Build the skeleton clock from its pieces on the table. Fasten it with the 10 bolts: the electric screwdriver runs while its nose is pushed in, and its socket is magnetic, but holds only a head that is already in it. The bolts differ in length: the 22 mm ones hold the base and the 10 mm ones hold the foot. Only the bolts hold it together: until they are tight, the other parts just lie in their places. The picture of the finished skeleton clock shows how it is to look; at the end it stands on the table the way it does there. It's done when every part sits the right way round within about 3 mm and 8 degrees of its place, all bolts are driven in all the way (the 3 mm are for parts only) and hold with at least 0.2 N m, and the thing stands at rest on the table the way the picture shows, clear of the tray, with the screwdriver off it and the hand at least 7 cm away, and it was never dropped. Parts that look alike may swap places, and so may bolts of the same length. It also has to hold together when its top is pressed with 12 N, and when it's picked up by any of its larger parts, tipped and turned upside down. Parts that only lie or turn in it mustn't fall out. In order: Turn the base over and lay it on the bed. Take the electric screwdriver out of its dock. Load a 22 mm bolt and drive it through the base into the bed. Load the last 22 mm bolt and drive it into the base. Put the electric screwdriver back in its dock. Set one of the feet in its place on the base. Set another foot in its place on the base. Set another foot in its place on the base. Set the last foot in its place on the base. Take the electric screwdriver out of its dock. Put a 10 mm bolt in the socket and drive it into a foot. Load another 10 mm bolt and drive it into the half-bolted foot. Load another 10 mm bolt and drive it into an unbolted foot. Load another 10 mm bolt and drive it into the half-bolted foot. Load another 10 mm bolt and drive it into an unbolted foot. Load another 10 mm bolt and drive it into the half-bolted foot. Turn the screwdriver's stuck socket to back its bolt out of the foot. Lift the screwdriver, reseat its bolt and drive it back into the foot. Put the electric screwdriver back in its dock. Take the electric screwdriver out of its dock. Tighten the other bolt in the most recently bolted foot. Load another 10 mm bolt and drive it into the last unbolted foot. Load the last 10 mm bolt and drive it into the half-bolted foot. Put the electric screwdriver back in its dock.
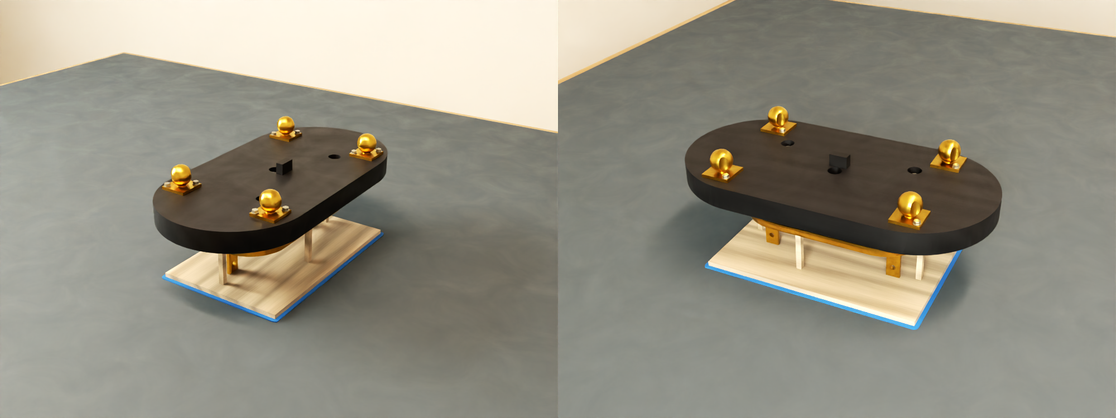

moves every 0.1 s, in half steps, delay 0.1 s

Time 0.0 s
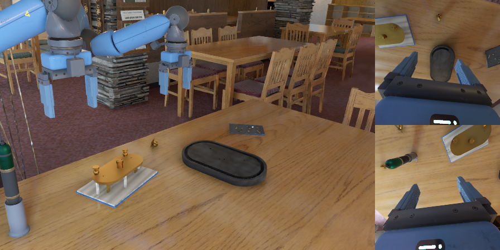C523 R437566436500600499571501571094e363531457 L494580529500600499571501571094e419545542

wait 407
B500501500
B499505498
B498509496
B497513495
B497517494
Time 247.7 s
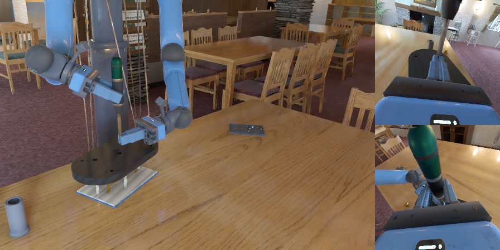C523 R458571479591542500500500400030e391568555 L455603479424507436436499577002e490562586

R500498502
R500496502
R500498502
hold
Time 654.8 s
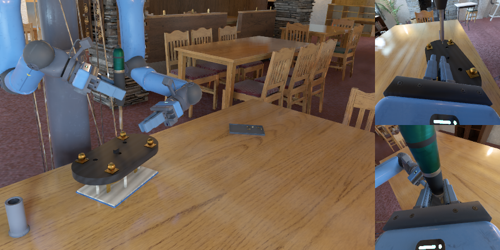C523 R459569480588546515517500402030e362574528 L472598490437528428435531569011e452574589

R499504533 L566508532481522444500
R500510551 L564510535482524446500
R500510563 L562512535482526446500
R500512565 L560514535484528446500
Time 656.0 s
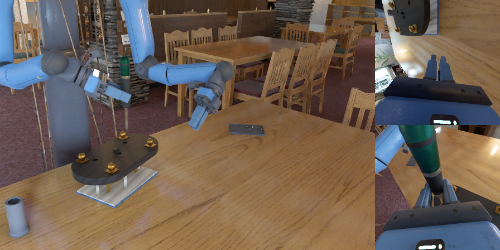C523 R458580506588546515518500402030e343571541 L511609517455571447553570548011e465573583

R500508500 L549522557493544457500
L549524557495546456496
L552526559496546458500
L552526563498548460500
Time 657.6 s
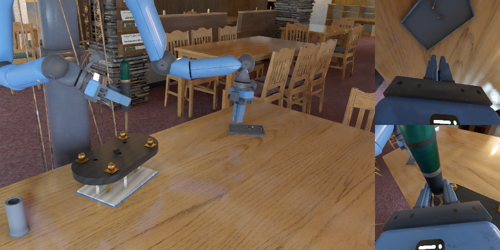C523 R458582506588546515518500402030e343571542 L559625577495599490556495417010e481569587

L551500557511544490500
L537508541509532493500
L522520523505520495500
L510520511504510497500
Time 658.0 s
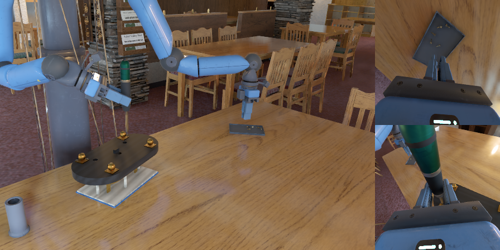C523 R458582506588546515518500402030e343571542 L569627587500600498529498404010e489566589

hold
hold
hold
hold
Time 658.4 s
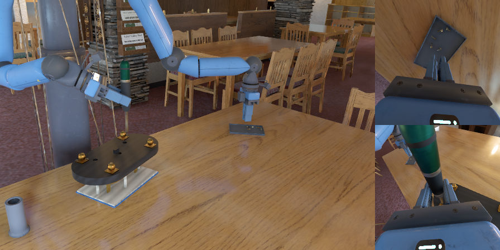C523 R458582506588546515518500402030e343571542 L570628588500600499526499403010e490565589

L500500500
hold
hold
hold
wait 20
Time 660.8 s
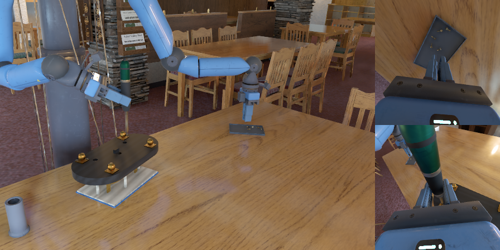C523 R458582506588546515518500402030e343571542 L570629588500600499526499403010e490565589

hold
hold
hold
hold
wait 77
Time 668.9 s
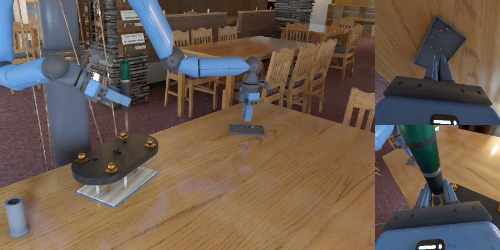C523 R458582506588546515518500402030e343571542 L570629588500600499526499403010e490565589

hold
hold
hold
hold
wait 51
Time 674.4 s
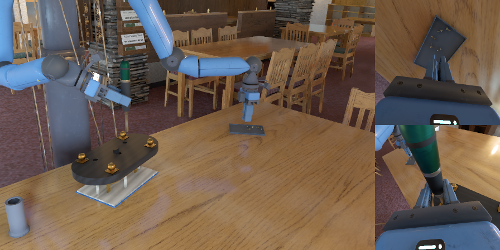C523 R458582506588546515518500402030e343571542 L570629588500600499526499403010e490565589

hold
hold
hold
hold
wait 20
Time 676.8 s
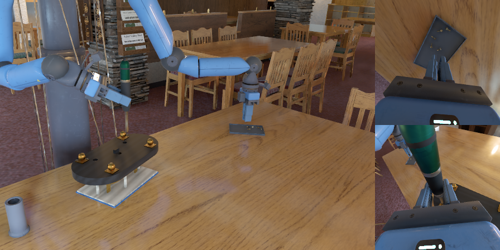C523 R458582506588546515518500402030e343571542 L570629588500600499526499403010e490565589

hold
hold
hold
hold
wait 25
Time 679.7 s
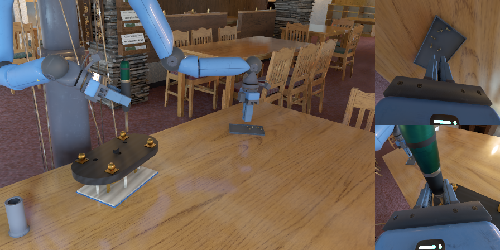C523 R458582506588546515518500402030e343571542 L570629588500600499526499403010e490565589

hold
hold
hold
hold
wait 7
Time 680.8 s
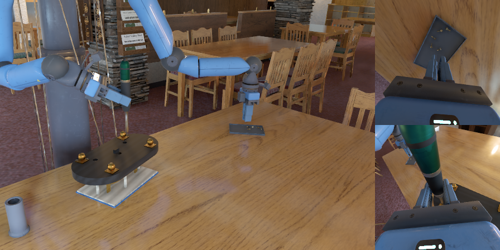C523 R458582506588546515518500402030e343571542 L570629588500600499526499403010e490565589

hold
hold
hold
hold
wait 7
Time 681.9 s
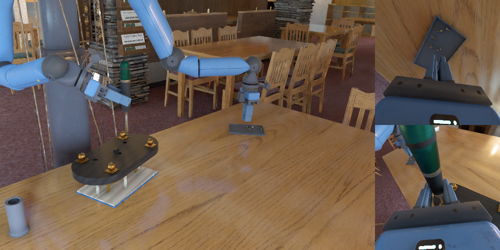C523 R458582506588546515518500402030e343571542 L570629588500600499526499403010e490565589

R499498506 L500498500500494500500
R498496512 L500498500500484500500
R498498512 L500498500500472500500
R499502508 L498496500500462500500
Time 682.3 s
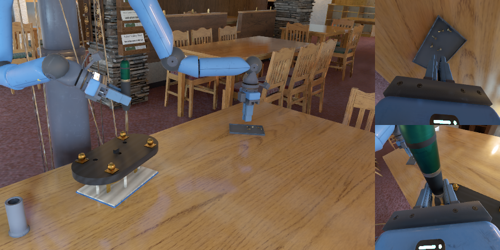C523 R458582508588546515518500402030e342571542 L570628588500600499534499406010e490565589

R501506504 L498496502500450500500
R498506502 L500498502500442500500
R498506500 L500498502500438500500
R500506498 L500498500500438500500
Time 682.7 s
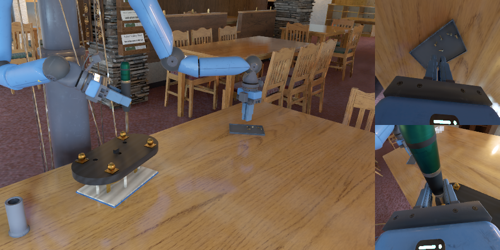C523 R458584509588546516518500402030e341570542 L570628588500600499568499426010e490566589

R500506498 L500496500500438500500
R500504498 L500496500500436500500
R500504500 L500496502500436500500
R500502500 L500498502500438500500
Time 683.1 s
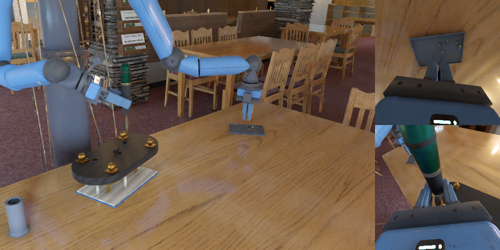C523 R458585508588546515518500402030e341570542 L570627589500600499594499467010e490566589

L500498502500438500500
R498500500 L498496502500436500500
L498496502500436500500
L498498502500436500500
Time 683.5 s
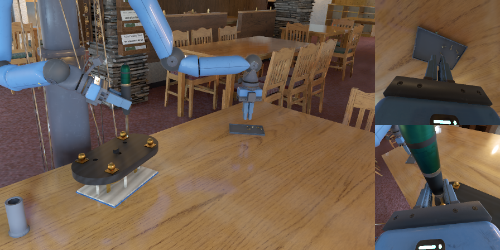C523 R458586508588546515518500402030e340570542 L570627589500600499599500514010e490566589

R500498500 L500498500500438500500
L500498500500438500500
L500498500500436500500
L500498502500436500500
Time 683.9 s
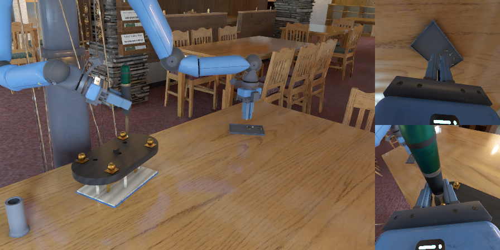C523 R458586508588546515518500402030e341570542 L570627589500600499581500558010e489566589

L502496502500438500500
L502496500500438500500
L500496500500436500500
L500496502500436500500
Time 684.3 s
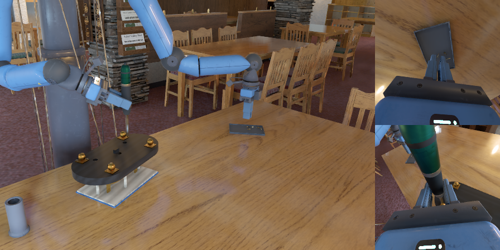C523 R458586508588546515518500402030e341570542 L570626589500600499545501589010e490565589

L501496504500438500500
L499498504500438500500
L498498502500436500500
L500498500500436500500
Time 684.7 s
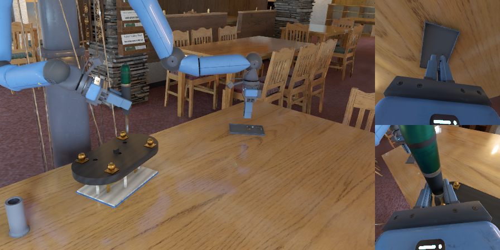C523 R458586508588546515518500402030e341570542 L570626590500600499498501600010e490565590

L500496500500438500500
L498498502500438500500
L498498502500436500500
L500498502500436500500
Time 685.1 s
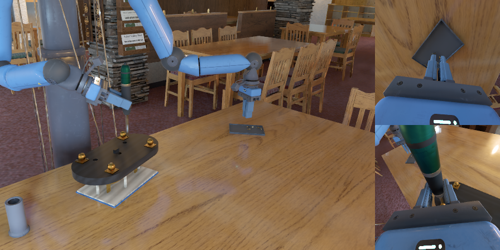C523 R458586508588546515518500402030e341570542 L570625590500600499452501588010e490565590

L502498500500438500500
L500498500500438500500
L500498500500438500500
L500498500500436500500
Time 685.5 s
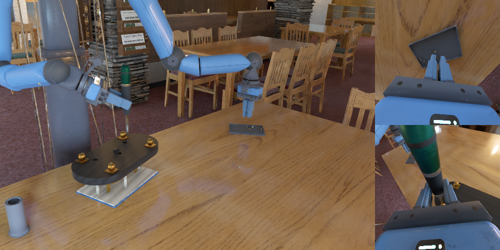C523 R458586508588546515518500402030e341570542 L570625590500600499417501555010e490565590

L500496500500436500500
L498496500500438498500
L498498500500438498500
L498498502500436500500
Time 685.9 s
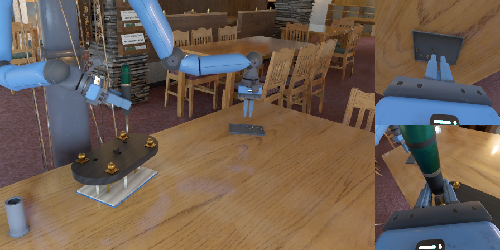C523 R458586508588546515518500402030e341570542 L570624590501600499401501510010e490565590

L500496502500436500500
L500498500500436500500
L500498500500438500500
L500498500500438500500
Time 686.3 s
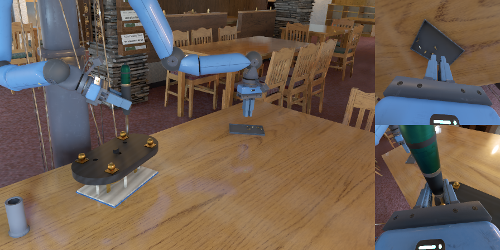C523 R458586508588546515518500402030e341570542 L570624590500600499407500462010e490565590

L500498500500438500500
L500498502500438500500
L500500502500444500500
L498504500500454500500
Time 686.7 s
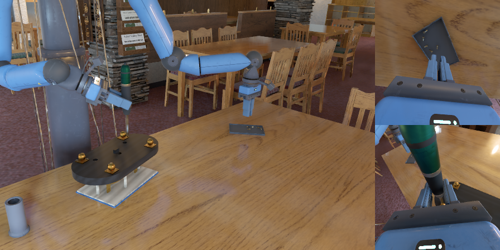C523 R458586508588546515518500402030e341570542 L571624590500600499434499425010e490565590

L498514500500468500500
L498524500500480500500
L500520500500490500500
hold
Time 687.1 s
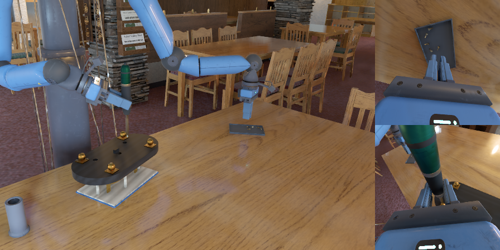C523 R458586508588546515518500402030e341570542 L570627590500600499452499412010e490565590

hold
hold
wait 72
L500502500500500500503
L498516500
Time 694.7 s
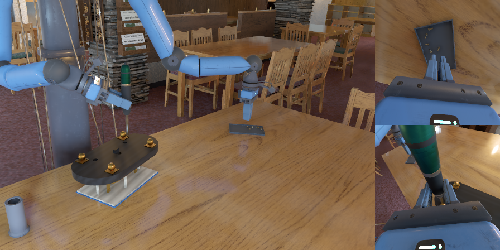C523 R458586508588546515518500402030e341570542 L571628590500600499453499412010e490565590

L498532502
R500500500 L500540502
R500502502 L502536502500500498495
R500504500 L500526502
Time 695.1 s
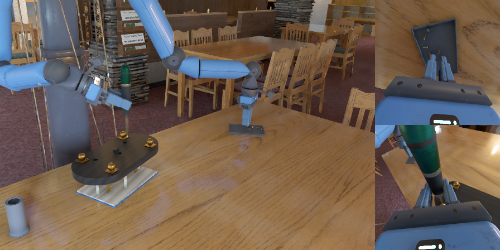C523 R458586508588546515518500402030e341570542 L571635590500600499453499412013e491565590

R500504500 L498518500
L500514498
L500512498
hold
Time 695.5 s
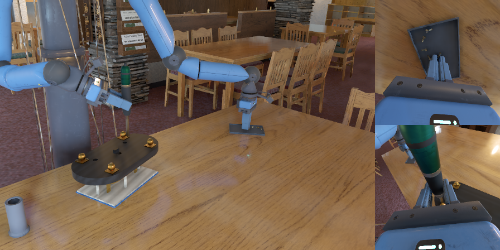C523 R458587508588545515518499402030e341570542 L570639590501600499453499412006e491565590

hold
L500502500500500500494
hold
hold
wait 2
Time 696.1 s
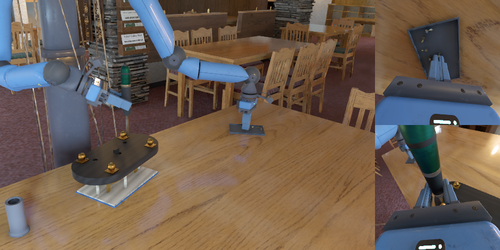C523 R458587508588545515518499402030e340570542 L570639590501600499453499412001e491565590

hold
hold
hold
hold
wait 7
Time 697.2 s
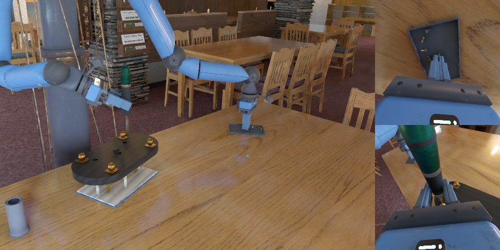C523 R458587508588545515518499402030e340570542 L570639590501600499453499412002e491565590

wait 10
L500502500500500500514
R500498500 L500502500500500500508
R500496500 L500500500
L500488500
R500498502 L502472500
R500500502 L502458500
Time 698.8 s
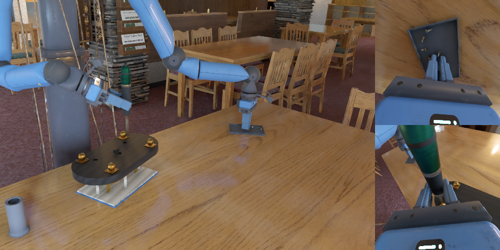C523 R458587508588546515518500402030e341570542 L571638590501600499453500412009e491565590

R500502500 L500454500
L498460500
L500472500
L502486500
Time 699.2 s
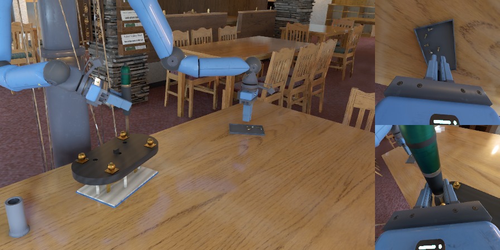C523 R458587508588545516518499402030e341570542 L570629590501600499453500412009e490565590

R500502500
hold
hold
hold
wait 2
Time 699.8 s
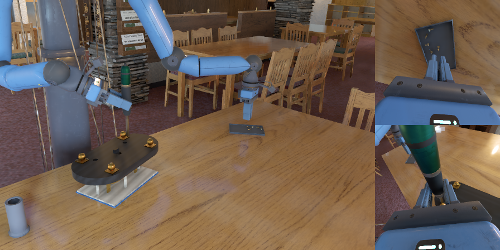C523 R458587508588545515518500402030e340570542 L571628590501600499453499412009e490565590

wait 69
L500502500500500500503
R500498500 L502518502500500500503
R498496500 L504536501500500500503
L502544502500502500503
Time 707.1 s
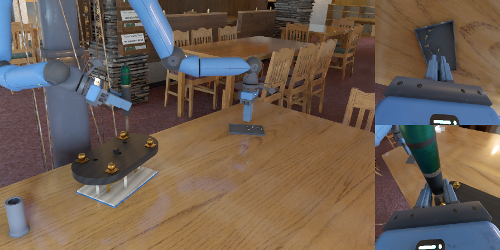C523 R458587508588546515518500402030e340570542 L571630590501600499453499412010e491565590

R500498502 L500540500500502500496
R500500502 L498526500
R498502500 L498514498
L498510498500500500505
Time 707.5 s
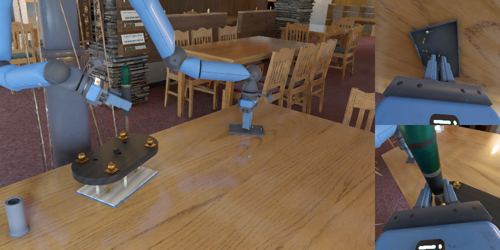C523 R458587508588546515518499402030e340570542 L571638590501600499452499412009e492564590

L498512500
hold
hold
L500504500500500500493
hold
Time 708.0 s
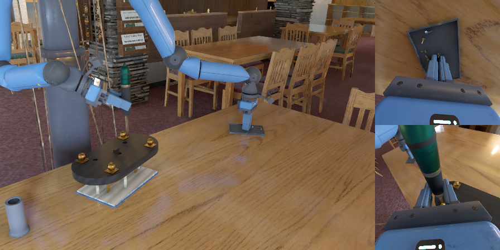C523 R458587508588545516518500402030e340570542 L571639590500600499452499412007e492564590

hold
hold
hold
hold
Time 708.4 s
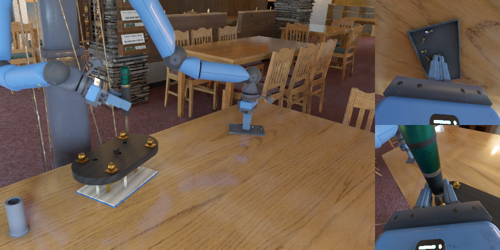C523 R458587508588545515518499402030e340570542 L571639590500600499452499412002e492564590

hold
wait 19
R502502500
R502508500
R500510500
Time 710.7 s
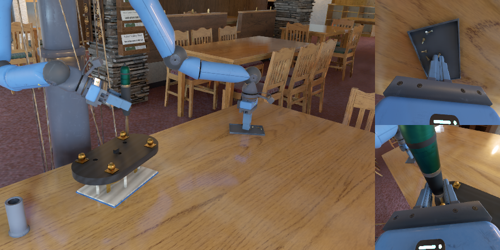C523 R458587508588545515518499402030e340570542 L571639590500600499452500412002e492564590

R500510500
R502510500
R502510500
R502512500
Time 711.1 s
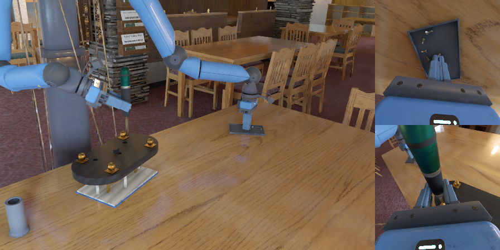C523 R458588508588545515517499402030e340570542 L571639590501600499452500412002e493564590

hold
R502512500
R502514500
hold
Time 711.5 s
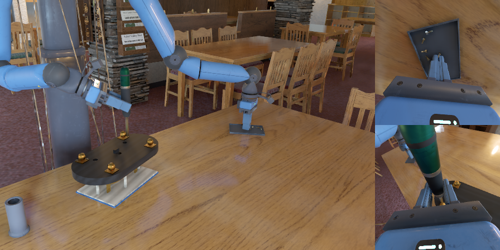C523 R458588508588545515517499402030e340570542 L571639590501600499452499412002e493564590

hold
R502514500
hold
R502514500
